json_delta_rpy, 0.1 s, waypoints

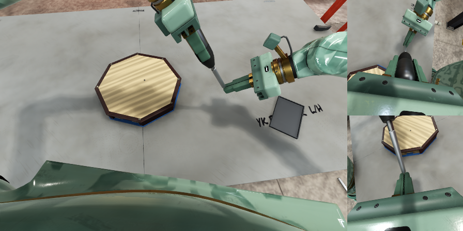R 455 -121 128, 0 73 -68, 100 0 0, 1. L 455 -18 257, 0 -58 -82, -97 -19 13, 36. Base. Camera 171 8 489, 43 6 -90, 14 -99 0

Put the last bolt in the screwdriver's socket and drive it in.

{"right": {"position": {"x": -0.2, "y": 0.0, "z": 0.5}, "rotation": {"roll": -0.4, "pitch": -0.2, "yaw": 0.0}, "grip": 0.00}, "left": {"position": {"x": 0.0, "y": -0.1, "z": 0.5}, "rotation": {"roll": 3.9, "pitch": -16.9, "yaw": -25.3}, "grip": 0.13}, "base": {"forward": -0.7, "left": 0.5, "turn_left": 0.0}}
